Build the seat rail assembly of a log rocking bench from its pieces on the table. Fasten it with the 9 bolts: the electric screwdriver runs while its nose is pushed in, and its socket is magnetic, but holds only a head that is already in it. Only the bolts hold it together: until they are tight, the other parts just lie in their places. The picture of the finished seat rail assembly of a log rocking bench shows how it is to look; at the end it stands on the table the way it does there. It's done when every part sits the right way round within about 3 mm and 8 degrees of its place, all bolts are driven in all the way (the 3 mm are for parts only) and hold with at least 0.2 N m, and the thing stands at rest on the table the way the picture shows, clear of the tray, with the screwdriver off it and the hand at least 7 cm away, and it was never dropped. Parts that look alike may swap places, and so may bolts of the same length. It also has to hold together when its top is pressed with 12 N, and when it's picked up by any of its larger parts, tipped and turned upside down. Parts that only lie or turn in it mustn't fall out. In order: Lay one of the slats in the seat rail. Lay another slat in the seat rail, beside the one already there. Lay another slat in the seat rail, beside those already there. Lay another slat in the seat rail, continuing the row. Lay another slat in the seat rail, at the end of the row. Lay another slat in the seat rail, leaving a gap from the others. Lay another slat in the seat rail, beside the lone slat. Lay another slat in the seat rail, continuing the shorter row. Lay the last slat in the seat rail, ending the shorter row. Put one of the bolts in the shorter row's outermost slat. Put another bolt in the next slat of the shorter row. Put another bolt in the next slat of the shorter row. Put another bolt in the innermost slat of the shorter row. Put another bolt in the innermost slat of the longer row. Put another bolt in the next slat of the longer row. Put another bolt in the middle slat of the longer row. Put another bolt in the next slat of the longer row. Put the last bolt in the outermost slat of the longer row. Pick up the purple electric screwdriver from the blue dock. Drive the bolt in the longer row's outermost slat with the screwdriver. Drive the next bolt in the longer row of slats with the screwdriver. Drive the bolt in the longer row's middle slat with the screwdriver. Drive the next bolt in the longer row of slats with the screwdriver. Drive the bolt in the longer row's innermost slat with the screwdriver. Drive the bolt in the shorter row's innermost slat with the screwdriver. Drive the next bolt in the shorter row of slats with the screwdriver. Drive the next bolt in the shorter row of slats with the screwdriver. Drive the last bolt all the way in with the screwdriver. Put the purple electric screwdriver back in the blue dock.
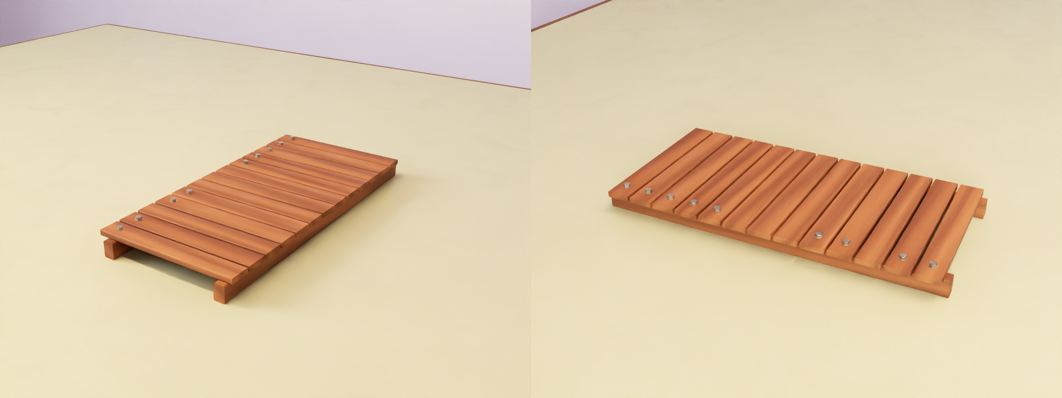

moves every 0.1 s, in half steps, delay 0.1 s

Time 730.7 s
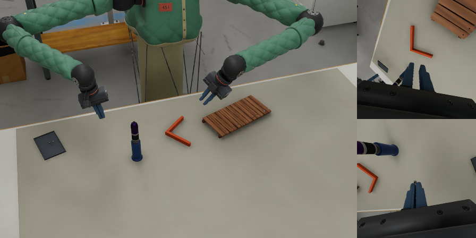C542 R424794583524597498406522473002e316741670 L524783595446584504560542432014e649737678

R600466519484442491500 L425454493467544527500
R600460516481440491500e541518442 L420448491464544527500
R602462516480440489500 L419450490461542530500
R600462516478442491500 L423454488460538528500
R605460516477442489500 L422466493460536528500e448558468
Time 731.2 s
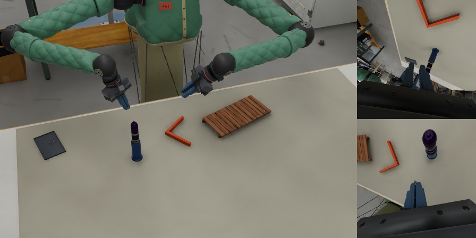C542 R451785587533594498437520425002e325744657 L504771591428569505517524405014e640748671

R604458515477442489500 L423480497461534527500
R597462514477446492500 L436498501471524519500
R587466513477452492500e553512446 L453510503485512510500
R570474510481462494500 L476510505493504504500
R551480510487472493500 L490502505
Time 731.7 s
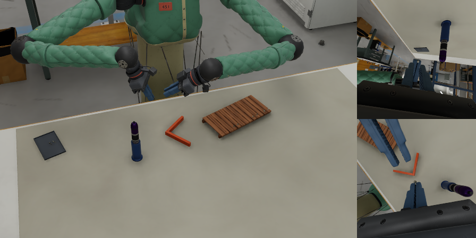C542 R476776590541591497483504402002e338748642 L487769590419558506493500400014e629760665

R530486509493484496500
hold
hold
hold
hold
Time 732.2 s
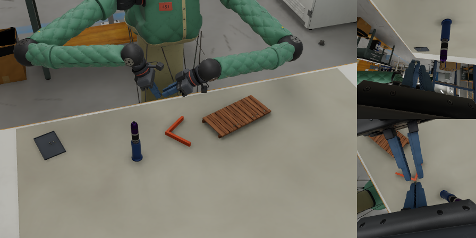C542 R481774591543590497493500400002e342749638 L486769590418558506493500400014e628761664

hold
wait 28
L496500504
L489504506
L486506506
L489504503
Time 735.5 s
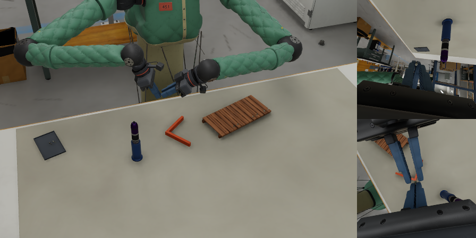C542 R481774591543590497493500400002e342749638 L484770591418558506493500400014e627762664

L494502503
hold
R503496503 L502496504500500500486
hold
hold
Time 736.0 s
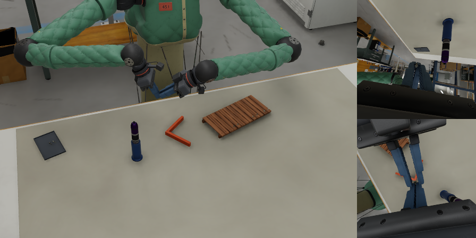C542 R481774591543590497493500400002e342749638 L483771591418558506493500400007e626762663

L500498503
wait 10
R503496503500500500514
R503496503500500500508
hold
hold
